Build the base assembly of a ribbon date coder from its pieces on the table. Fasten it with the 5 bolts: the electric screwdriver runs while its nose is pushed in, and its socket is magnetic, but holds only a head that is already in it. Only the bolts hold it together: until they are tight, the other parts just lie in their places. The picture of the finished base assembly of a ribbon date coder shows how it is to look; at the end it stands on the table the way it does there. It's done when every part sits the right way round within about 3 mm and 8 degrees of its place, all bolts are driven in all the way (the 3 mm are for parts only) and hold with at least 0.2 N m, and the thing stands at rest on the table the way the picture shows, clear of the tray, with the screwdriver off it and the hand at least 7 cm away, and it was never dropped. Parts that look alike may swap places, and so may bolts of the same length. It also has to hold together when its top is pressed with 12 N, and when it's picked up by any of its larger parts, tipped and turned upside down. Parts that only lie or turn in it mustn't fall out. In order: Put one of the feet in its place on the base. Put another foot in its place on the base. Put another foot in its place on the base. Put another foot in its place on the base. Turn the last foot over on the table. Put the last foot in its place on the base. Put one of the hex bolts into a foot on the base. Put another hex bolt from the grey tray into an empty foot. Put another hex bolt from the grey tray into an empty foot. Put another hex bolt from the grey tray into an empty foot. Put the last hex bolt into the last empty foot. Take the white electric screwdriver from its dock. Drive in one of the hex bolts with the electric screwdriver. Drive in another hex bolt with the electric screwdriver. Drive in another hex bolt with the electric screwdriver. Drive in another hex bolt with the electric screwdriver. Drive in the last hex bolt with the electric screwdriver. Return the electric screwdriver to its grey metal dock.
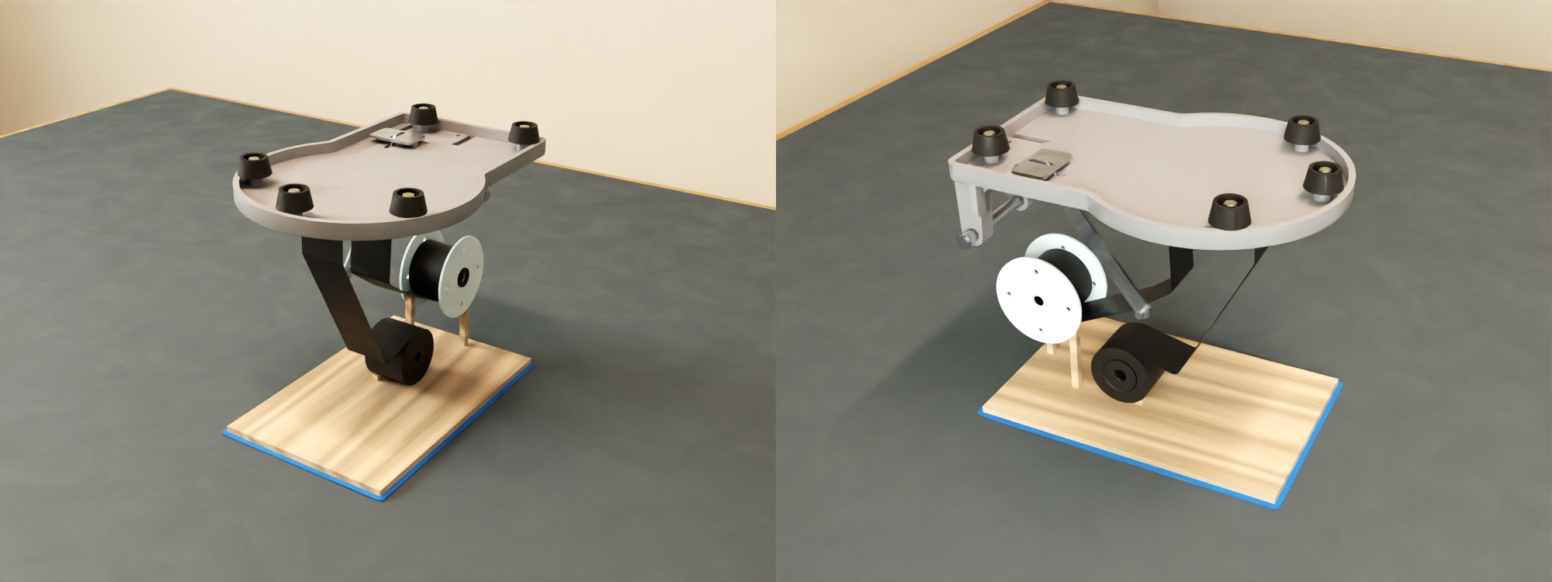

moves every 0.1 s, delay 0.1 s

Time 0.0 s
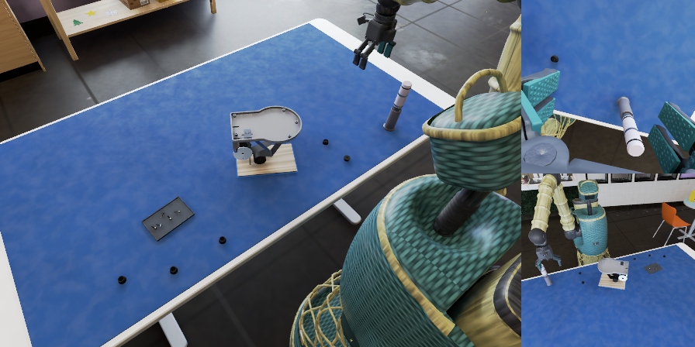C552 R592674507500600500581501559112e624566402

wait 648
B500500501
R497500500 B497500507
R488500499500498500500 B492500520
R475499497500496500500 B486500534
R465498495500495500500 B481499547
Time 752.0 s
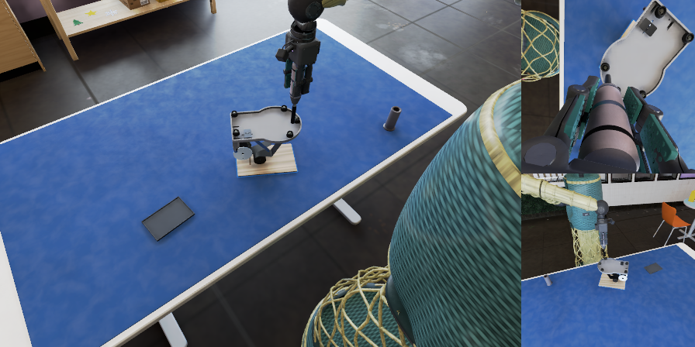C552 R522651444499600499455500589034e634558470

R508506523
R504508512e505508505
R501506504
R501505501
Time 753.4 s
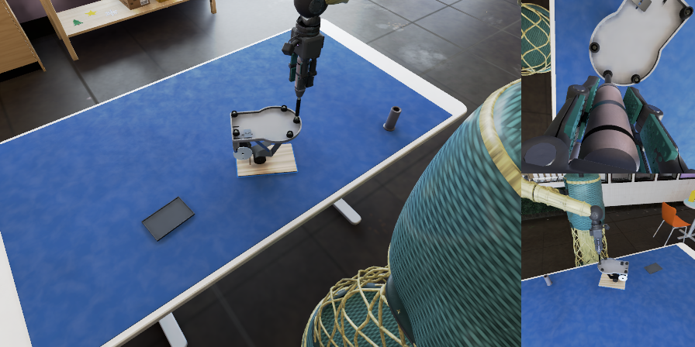C552 R525655455499600499455500589034e639562473

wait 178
R500500499
R500502500
R500503500
R500503500
R500502499
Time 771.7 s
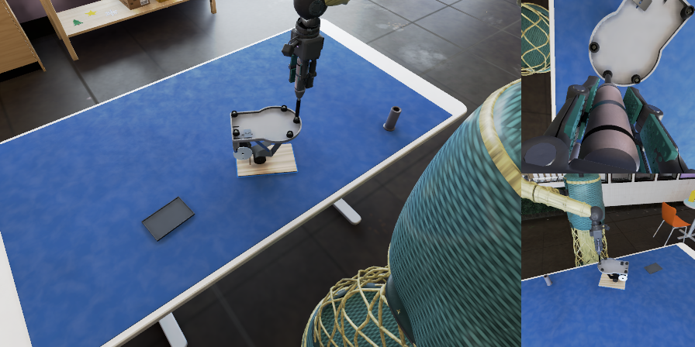C552 R525656455499600499455500589034e639563473

R500502499
hold
R500501500
hold
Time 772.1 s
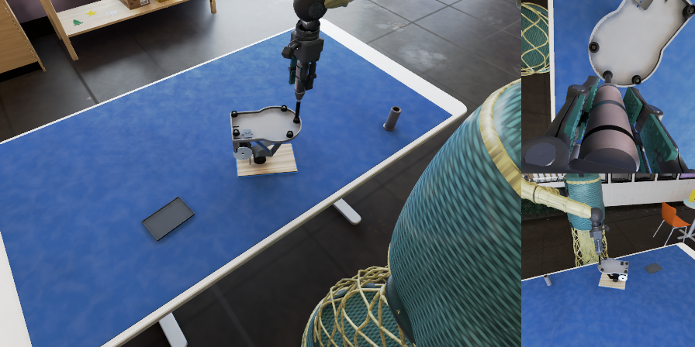C552 R525658455499600499455500589034e639563473

hold
hold
hold
hold
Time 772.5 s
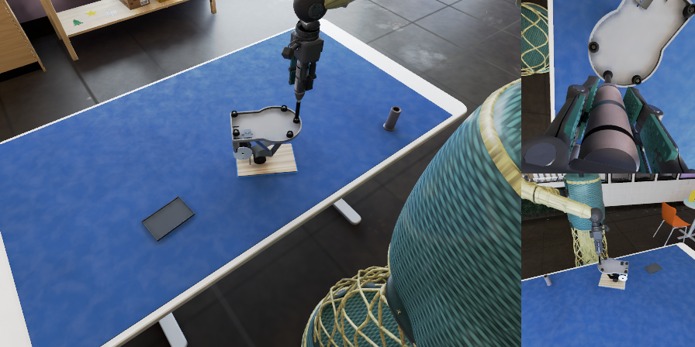C552 R525658456499600499455500589034e639563473

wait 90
R501499499
hold
hold
hold
R501499499
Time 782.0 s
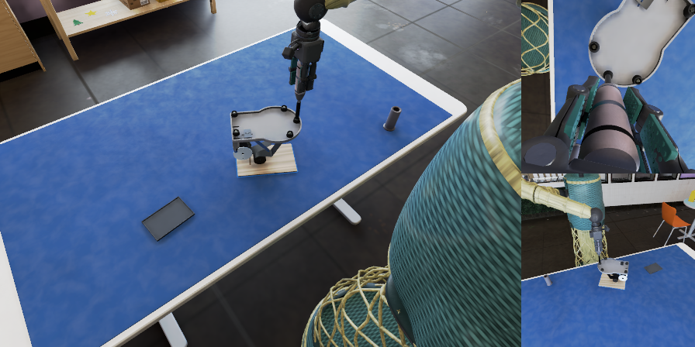C552 R526658455499600499455500589034e639563473

R501500499
R500500499
hold
R500501500
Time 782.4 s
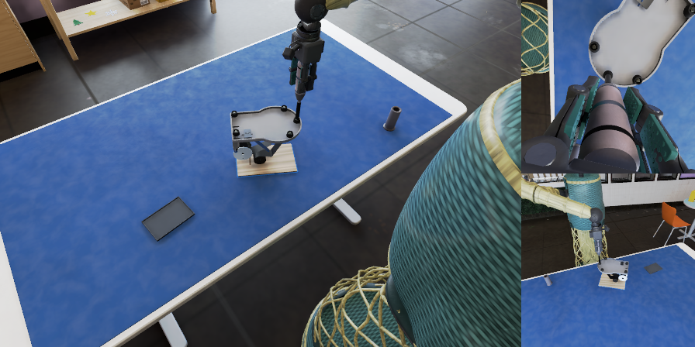C552 R526659455499600500455500589034e639563473

R500502500
hold
R500502500
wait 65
R500503500
hold
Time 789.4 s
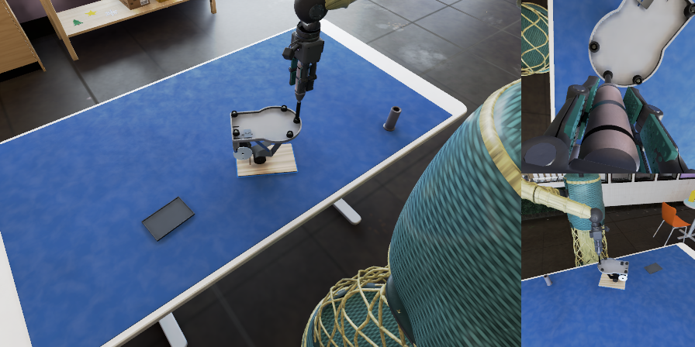C552 R526659455499600499455500589034e639563473

R500503500
Re500505502
R500503500
hold
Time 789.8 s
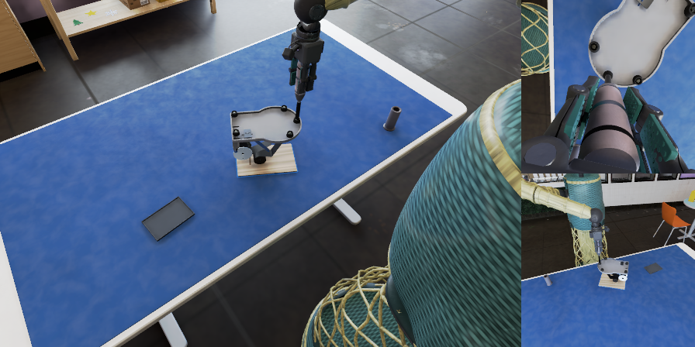C552 R526659455499600499455500589034e639564474

R500503500
hold
hold
R500503500
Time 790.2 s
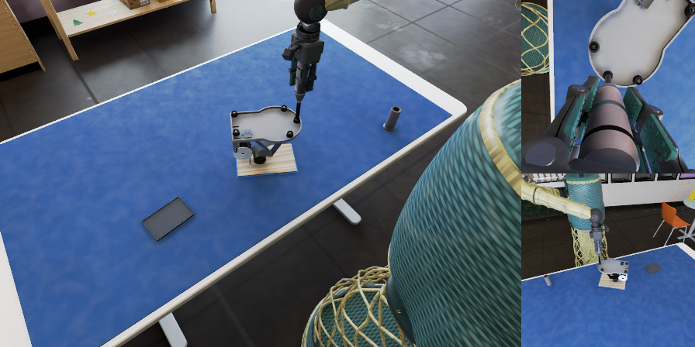C552 R526659455499600499455500589034e639564474

hold
hold
hold
R501503500
